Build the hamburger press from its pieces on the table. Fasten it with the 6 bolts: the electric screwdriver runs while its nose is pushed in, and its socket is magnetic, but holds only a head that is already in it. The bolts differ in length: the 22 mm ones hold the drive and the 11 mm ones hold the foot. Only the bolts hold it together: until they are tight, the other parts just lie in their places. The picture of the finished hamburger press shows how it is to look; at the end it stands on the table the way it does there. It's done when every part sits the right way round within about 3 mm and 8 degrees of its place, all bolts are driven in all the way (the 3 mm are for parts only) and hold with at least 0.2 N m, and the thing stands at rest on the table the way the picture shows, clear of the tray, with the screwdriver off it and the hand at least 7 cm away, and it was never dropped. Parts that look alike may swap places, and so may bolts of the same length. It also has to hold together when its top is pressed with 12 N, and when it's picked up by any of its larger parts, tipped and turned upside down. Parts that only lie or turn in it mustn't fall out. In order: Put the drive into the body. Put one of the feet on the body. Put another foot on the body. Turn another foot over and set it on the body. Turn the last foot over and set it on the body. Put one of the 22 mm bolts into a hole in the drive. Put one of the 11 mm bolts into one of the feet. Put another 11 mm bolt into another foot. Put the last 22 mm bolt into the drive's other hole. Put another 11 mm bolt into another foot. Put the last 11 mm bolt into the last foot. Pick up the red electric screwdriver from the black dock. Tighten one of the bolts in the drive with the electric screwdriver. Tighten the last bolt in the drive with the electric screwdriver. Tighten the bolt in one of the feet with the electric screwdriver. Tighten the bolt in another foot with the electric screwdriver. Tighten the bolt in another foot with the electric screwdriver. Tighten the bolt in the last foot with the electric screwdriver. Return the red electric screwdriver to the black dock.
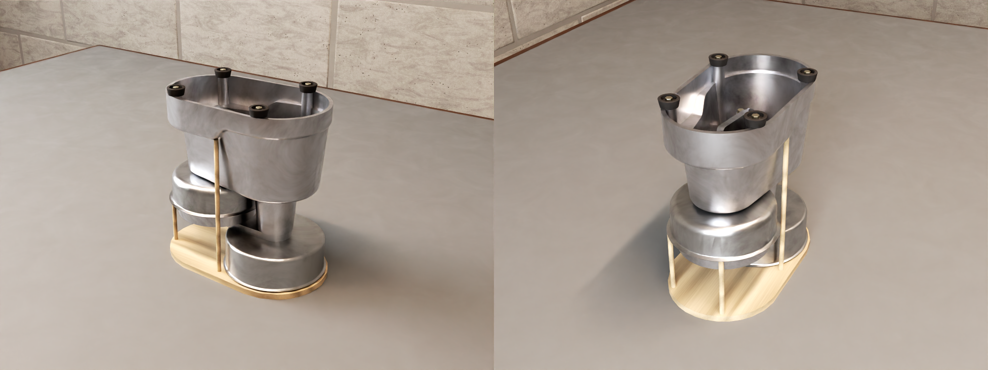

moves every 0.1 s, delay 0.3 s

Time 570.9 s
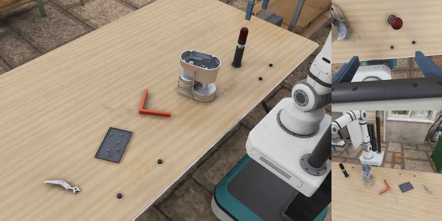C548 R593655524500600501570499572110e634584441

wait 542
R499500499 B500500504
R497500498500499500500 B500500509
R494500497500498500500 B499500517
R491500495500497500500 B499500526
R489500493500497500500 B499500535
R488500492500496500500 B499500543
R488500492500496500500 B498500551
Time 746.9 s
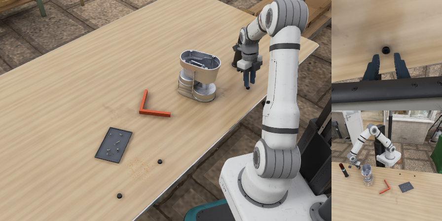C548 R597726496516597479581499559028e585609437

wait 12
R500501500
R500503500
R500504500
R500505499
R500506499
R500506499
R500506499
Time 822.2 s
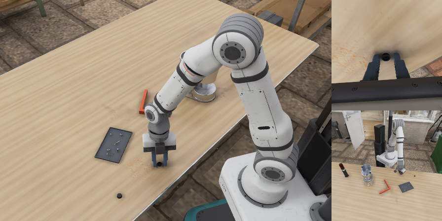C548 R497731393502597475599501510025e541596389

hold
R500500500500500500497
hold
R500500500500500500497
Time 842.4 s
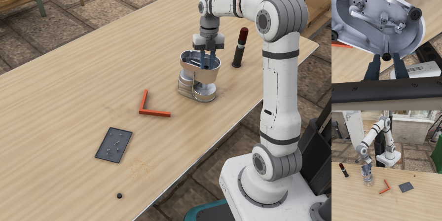C548 R542686476503597475599500510025e569593410

R485484479491498498500
R477489468489498498500
R473495459489498498500
R470500457490498498500
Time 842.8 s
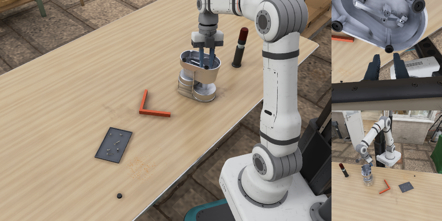C548 R540681472504595470599500512028e569593409

R470501457492498498500
R469503457493499499500
R469504456493499499500
R470506456493499499500
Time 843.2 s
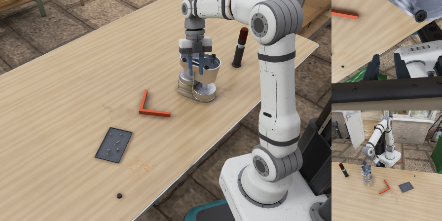C548 R528680456508590457599498515028e565593406

R470508457493499499500
R470509457494499500500
R470509458494499500500
R470509458494499499500
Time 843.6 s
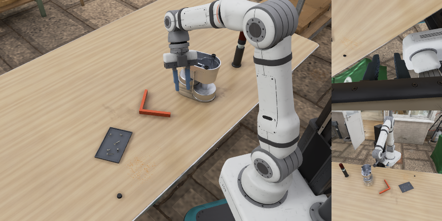C548 R515682437511585448599498517028e560592401

R470511458494499499500
R470513457494499500500
R471514457494499500500
R471515458494499499500
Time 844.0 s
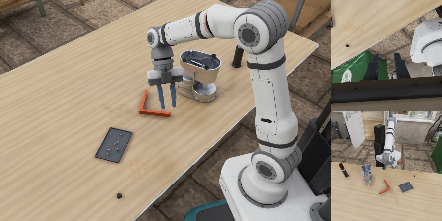C548 R503686419514580442598498519028e554593399

R471515459494500499500
R470515459494500499500
R470516459493499500500
R471519459493499500500
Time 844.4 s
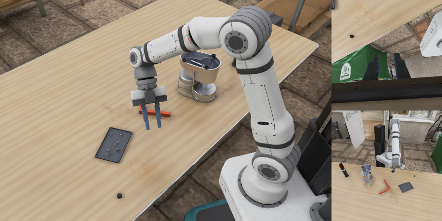C548 R492691403516575436598498521028e546595396

R473522459493499499500
R474525460493499499500
R474528462492499499500
R476532465491499499500
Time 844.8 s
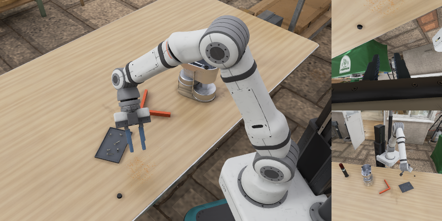C548 R480698386518569430597499523028e535600395

R479535470491499499500
R484537479492499499500
R489535487493499499500
R494526493495500500500
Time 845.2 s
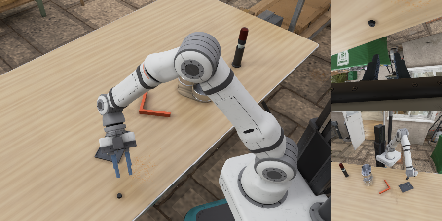C548 R468711367522558422597499526028e520610393

R497515497
R500506500
R500502500500500500500
hold
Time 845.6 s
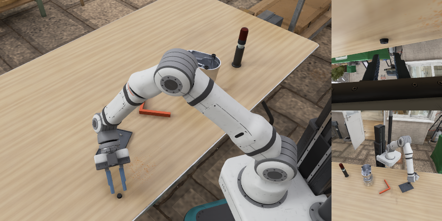C548 R464724362524551417596500528028e508622393

R500500500
hold
hold
hold
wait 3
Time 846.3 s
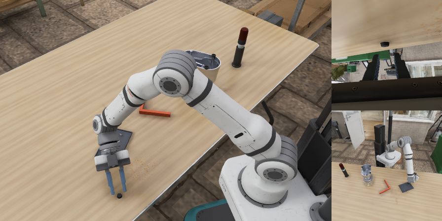C548 R464725362524551417596500527028e507624394

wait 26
R500501500
R500503500
R500505500
R500505500
R500505500
R500506500
R500506500
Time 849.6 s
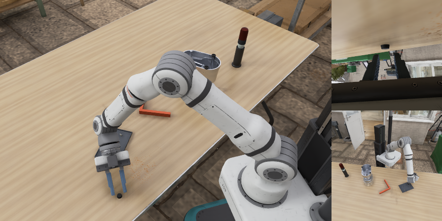C548 R464727362524551417596500527028e506624394

R499505501
R499504501
R500503500
R501503500
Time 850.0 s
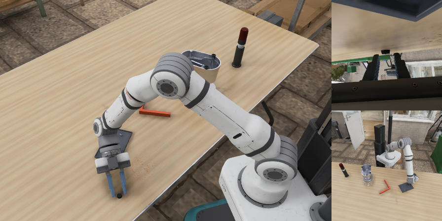C548 R464729362524551417596500527028e505626394

hold
R500502500
hold
hold
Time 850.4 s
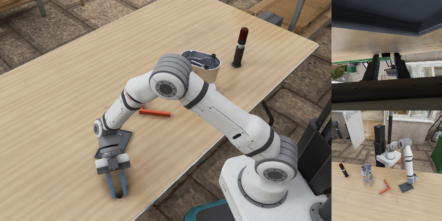C548 R464730362524551417596500528028e504627394

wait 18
R500501500
R500500500
R500499500
R500499500500500500497
hold
hold
R500500500500500500497
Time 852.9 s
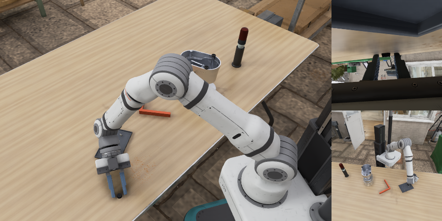C548 R464730362524551417596500527028e504627394

hold
R500500500500500500497
hold
R500499500500500500497
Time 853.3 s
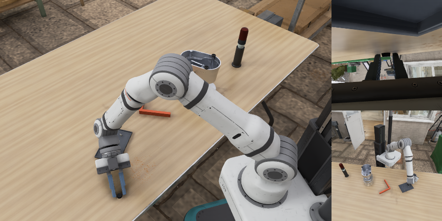C548 R464730362524551417596500527022e504627394

hold
R500500500500500500497
hold
hold
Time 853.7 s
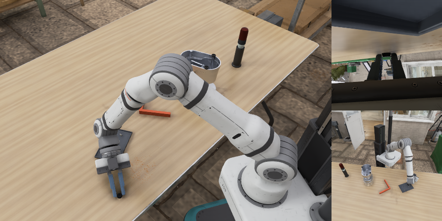C548 R464730362524551417596500527017e504627394

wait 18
R500499500503500501500
R500498500506500502500
R500497499510500503500
R500497499514500504500
R501498499517500505500
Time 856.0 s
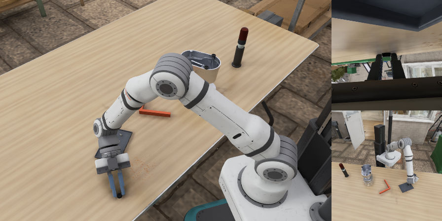C548 R464730362523553419596500527016e505626394

R501499499518500505500
R500500500518500505500
R501500500519500505500
R501500500519500505500
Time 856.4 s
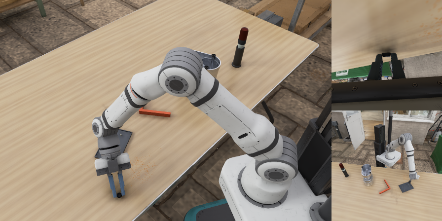C548 R464729362519570431596501527016e510618389

R500499499518500505500
R500500499518500505500
R500500500518500505500
R500500501519500505500
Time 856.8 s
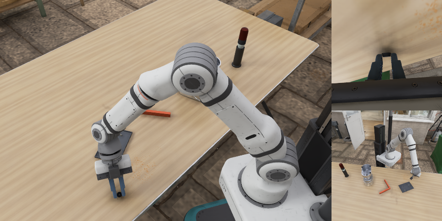C548 R464729362514586450596500527016e517610381

R501500501519500505500
R500500500518500505500
R501500500518500505500
R500500501518500505500
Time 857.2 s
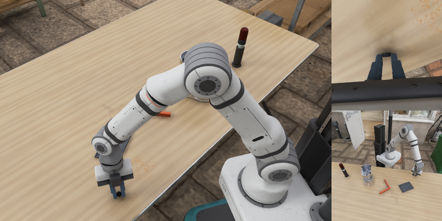C548 R464729362506597478596500527016e523605374

R501500501518500505500
R500500500518500505500
R500501500519500505500
R500502500517500505500
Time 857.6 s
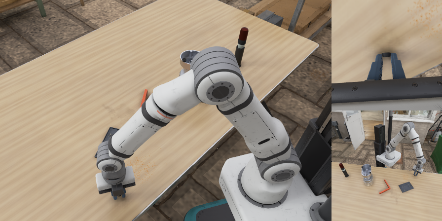C548 R464729362498600504596500528016e527602366

R499502501514500504500
R499502501510500503500
R499502500505500501512
hold
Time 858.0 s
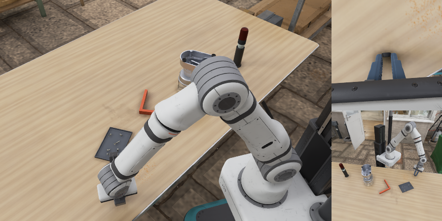C548 R464729362491596528596501528016e527602359

hold
hold
hold
hold
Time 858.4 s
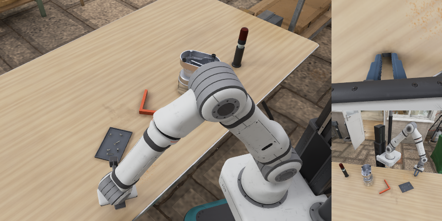C548 R463730362490593534596500528023e526603356

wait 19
R500500500498500500500
R501500499494500499500
R502500498489500497500
R501500498486500496500
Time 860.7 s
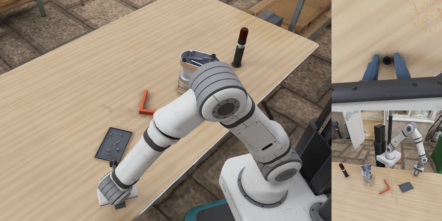C548 R463730362490593534596500528028e526603356

R500500498485500496500
R501500498484500495500
R502500498483500495500
R501501498483500496500
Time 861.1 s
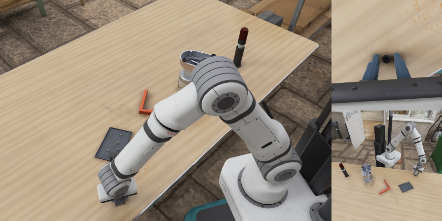C548 R464730361493597521596501528028e527602360

R501500497484500496500
R500500497484500496500
R500501498486500496500
R500502499489500497500
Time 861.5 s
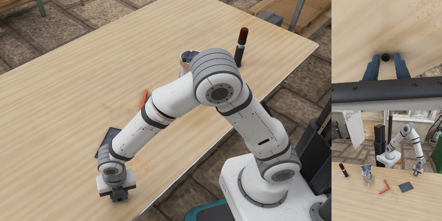C548 R464731361500600498596501528028e526602366

hold
R501501500498500499500
hold
hold
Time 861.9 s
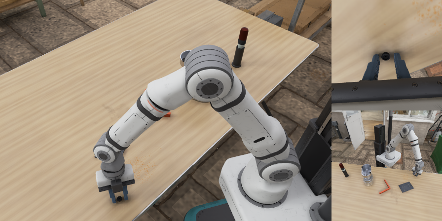C548 R464731360505597478596501527028e523604372

R500500500500500500497
hold
hold
R500500500500500500497
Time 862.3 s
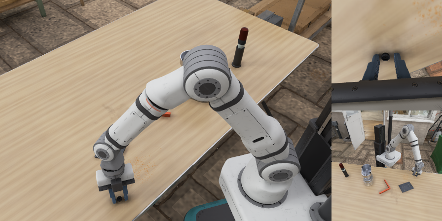C548 R465731360506597476596500527028e522605372

hold
R500500500500500500497
hold
R500499500500500500497
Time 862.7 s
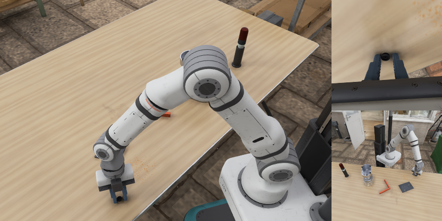C548 R465731360506597476596500527023e522605372

hold
R500500500500500500497
hold
hold
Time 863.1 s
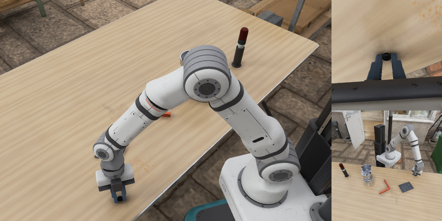C548 R465731360506597476596500527017e522605372

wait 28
R500498500
R501494501
R501486502
R502475506
R504466512
R509462521
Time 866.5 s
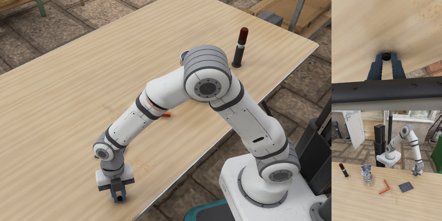C548 R464731360506597476596500527017e523604372

R513462529
R516467536
R517472540
R518476542
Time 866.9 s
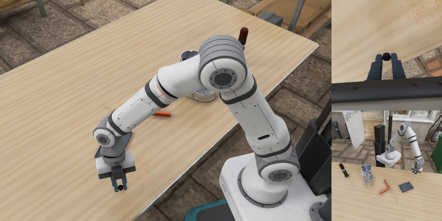C548 R466718365506597476596501527017e532599374

R519477543
R520478544
R520480546
R521482547
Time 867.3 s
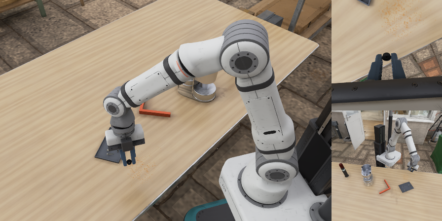C548 R474705381506597476596501527017e543593379

R521484548
R520484548
R520485548
R521487548
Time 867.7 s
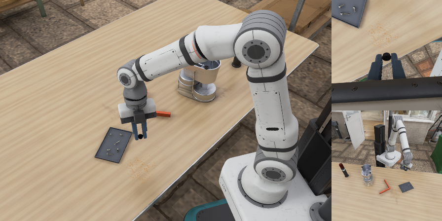C548 R481697398506597476596501527017e551590384

R522488549
R521489549
R520490550
R520490550
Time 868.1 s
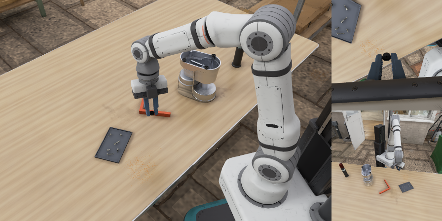C548 R491690421506597476596501527017e556590389

R521490550
R520490549
R520491548
R521491548
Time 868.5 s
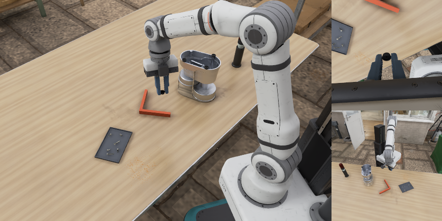C548 R500685442506597476596500527017e557591396

R522492548
R521493547
R520495547
R520496547
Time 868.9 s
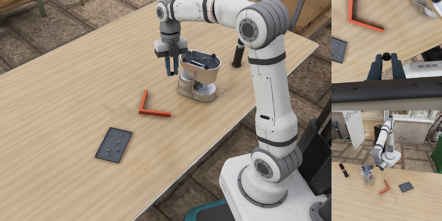C548 R509681463507597476596500527017e557594406

R520497547
R520498548
R519502546
R517508539
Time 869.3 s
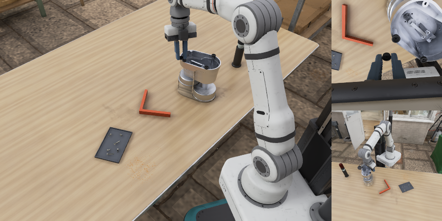C548 R518678483507597476596500527017e557600418

R513512529
R508512517
R503510507
hold
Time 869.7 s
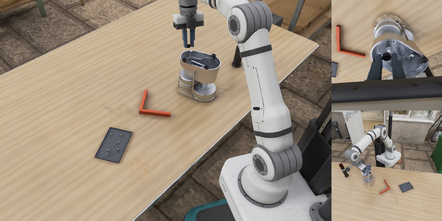C548 R526679502507597476596500527017e557609431

hold
hold
R500500500
hold
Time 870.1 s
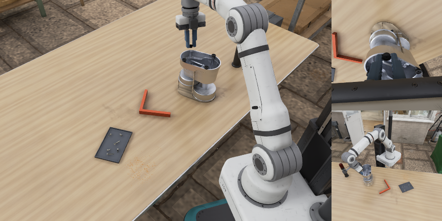C548 R528683507507597476596500527017e557612435

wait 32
R500501499
R500502497
R501503495
R502504493
R501504495
R500504497
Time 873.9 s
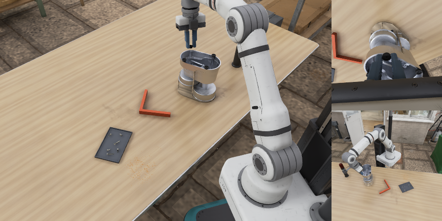C548 R528683506507597477596499527017e558612435

R500503499
hold
R500501500
hold
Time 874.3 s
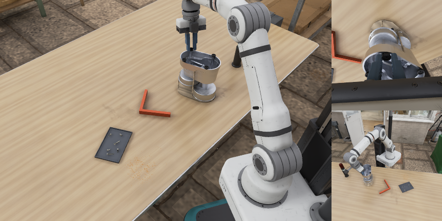C548 R529685504507597477596499527017e558610433

hold
hold
hold
hold
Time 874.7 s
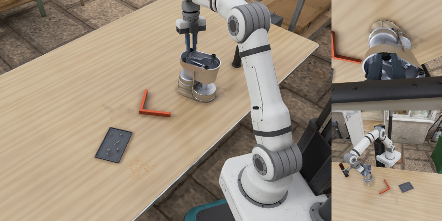C548 R529686504507597477596499527017e558610433

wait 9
R500500500500500500508
hold
hold
hold
hold
hold
hold
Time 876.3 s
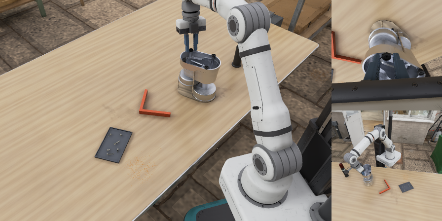C548 R529686504507597477596499527025e558610433

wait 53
R500498500
R500494500
R500492500
R500491500
R500493500
hold
hold
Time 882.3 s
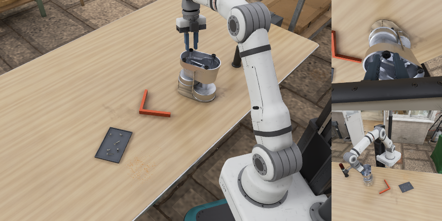C548 R529684504507597477596499527025e558610433

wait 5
R500497500
R500490500e500490500
R500482500e500481500
R500477500e500475500
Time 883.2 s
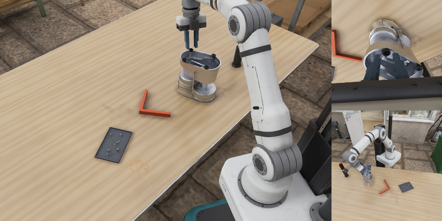C548 R529682504507597477596499527025e558610433

R500474500e500472500
R500469500e500468500
R500466500e500464501
R500466500e500461502
